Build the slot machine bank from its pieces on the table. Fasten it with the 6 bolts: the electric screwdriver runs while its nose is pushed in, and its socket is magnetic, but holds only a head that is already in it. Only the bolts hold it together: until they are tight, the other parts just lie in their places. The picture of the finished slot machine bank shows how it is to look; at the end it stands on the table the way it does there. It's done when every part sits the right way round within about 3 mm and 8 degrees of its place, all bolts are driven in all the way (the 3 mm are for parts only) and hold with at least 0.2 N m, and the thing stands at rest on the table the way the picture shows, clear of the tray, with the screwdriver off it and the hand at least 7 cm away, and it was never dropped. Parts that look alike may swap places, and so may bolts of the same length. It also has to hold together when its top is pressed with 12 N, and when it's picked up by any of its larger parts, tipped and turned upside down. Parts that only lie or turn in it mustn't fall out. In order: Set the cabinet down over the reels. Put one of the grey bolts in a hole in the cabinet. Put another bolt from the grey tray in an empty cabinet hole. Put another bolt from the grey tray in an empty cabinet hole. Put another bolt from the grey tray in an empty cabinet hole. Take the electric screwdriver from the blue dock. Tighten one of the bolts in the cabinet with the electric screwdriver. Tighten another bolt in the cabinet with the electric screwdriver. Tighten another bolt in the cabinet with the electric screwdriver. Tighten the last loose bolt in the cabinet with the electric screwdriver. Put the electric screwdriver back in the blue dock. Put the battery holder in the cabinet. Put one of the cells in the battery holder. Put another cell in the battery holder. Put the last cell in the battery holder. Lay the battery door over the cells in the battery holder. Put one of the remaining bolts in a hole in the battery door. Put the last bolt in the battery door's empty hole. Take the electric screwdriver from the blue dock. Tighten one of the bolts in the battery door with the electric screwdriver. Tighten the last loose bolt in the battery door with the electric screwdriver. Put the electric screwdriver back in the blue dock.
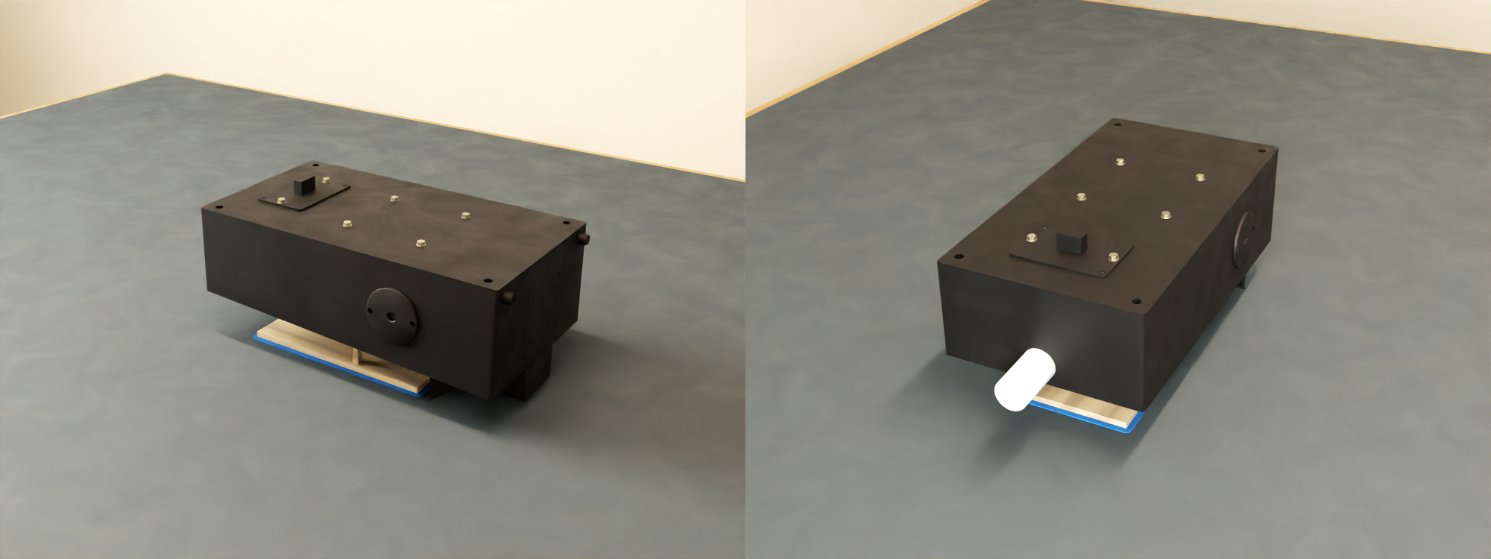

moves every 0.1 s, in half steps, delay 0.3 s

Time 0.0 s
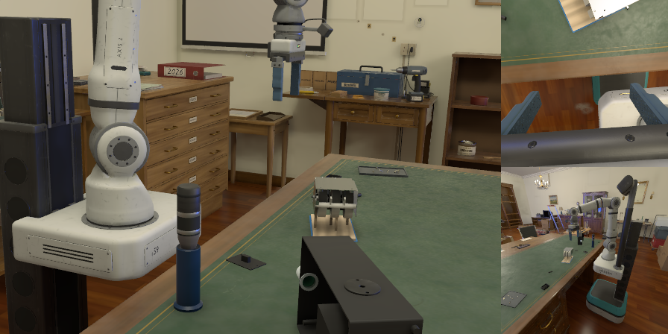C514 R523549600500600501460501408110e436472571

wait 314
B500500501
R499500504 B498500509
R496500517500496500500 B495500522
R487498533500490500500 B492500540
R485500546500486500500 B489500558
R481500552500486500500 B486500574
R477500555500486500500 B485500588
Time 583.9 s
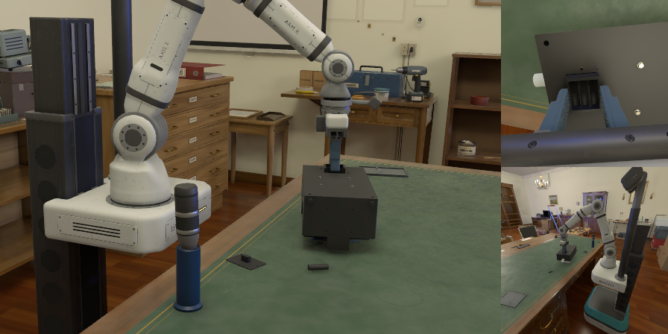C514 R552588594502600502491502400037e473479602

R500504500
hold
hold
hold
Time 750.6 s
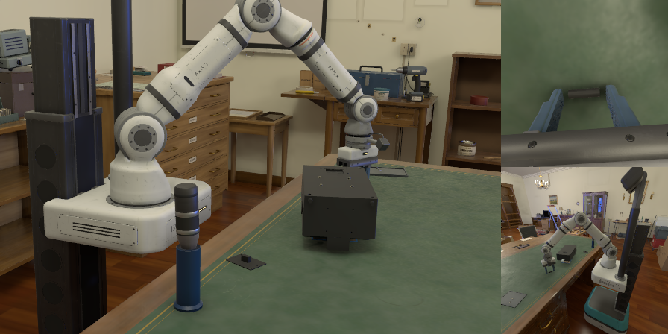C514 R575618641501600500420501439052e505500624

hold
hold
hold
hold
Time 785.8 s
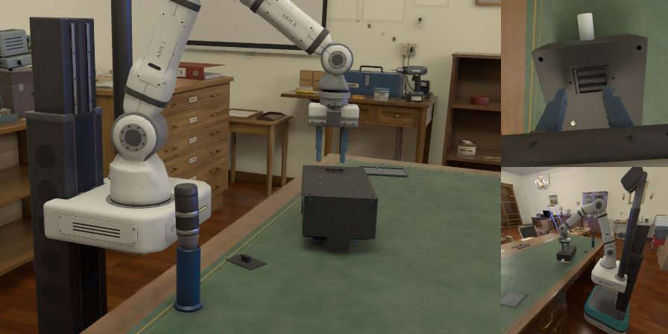C514 R547583590500600500599500484043e467477602

R472494459499536502494
R474494460499536502500
R476496461500536500500
R474498463500536500500
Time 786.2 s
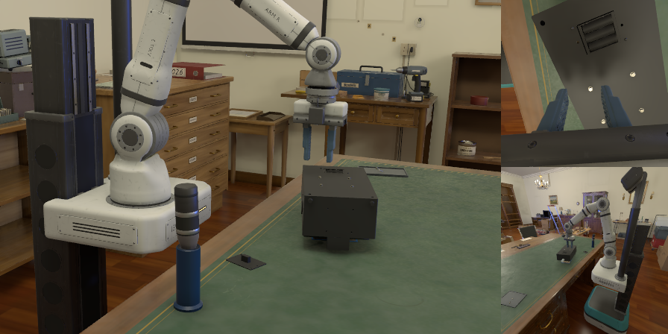C514 R540581580500600500592500462039e462475600

R476498464500536500500
R475498466499536502500
R472498464499538502496
R470498462500536500500
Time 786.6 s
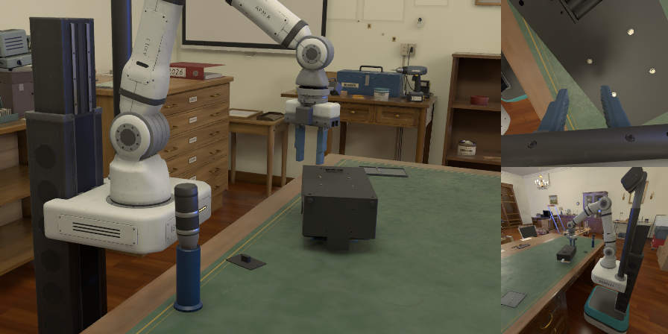C514 R534580571500600501577500436039e458474599

R471498461500536500495
R473498462500536500500
R474502463500536500500
R474504463497536501500
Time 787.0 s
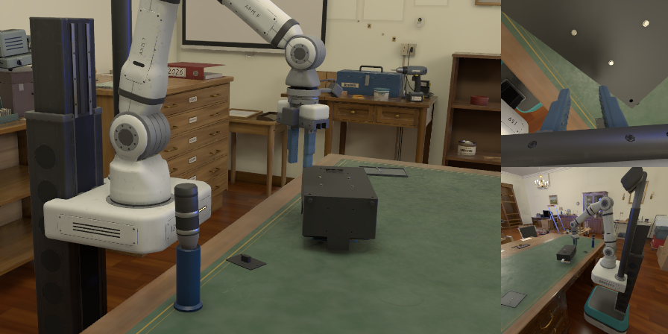C514 R528580565500600501559501419034e455474598

R476502461497536501500
R478500461500536500500
R477502460500536500496
R476504461500536500500
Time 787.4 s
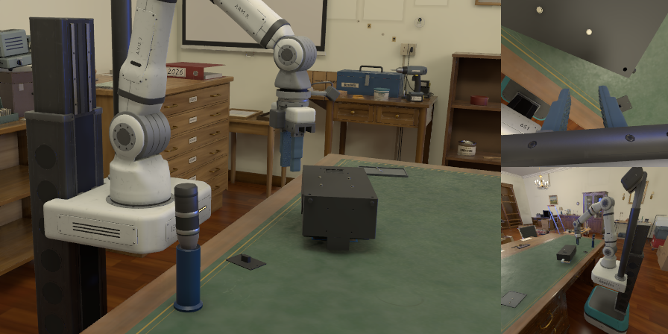C514 R521580556500600500532500405034e453474597

R474506463500536500495
R473508462500536500500
R474512463499536502500
R475516466499538502500
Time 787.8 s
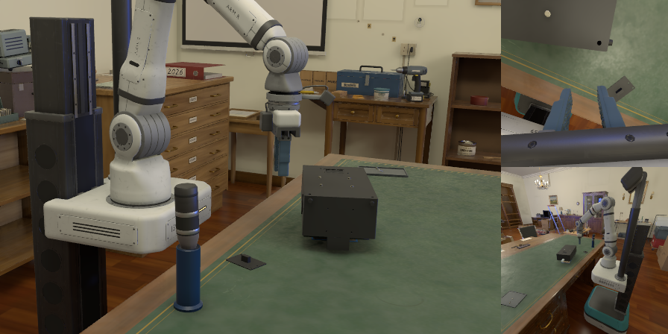C514 R517581548500600501509501400029e452474596

R475518469500538500497
R475520469500536500507
R478522468500536500500
R478526468499536502500
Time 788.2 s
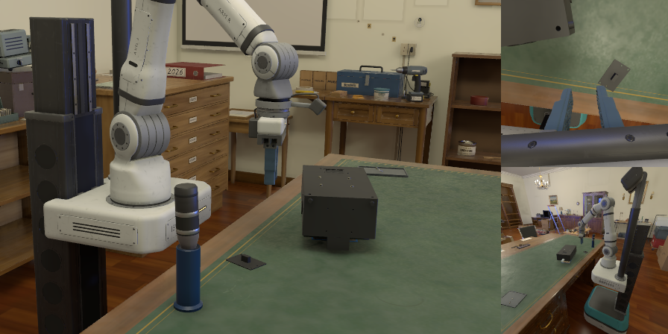C514 R510584540500600501478501403026e453474592

R477532470497536501500
R479536474498536499500
R481546475500536500496
R481562475500536500500
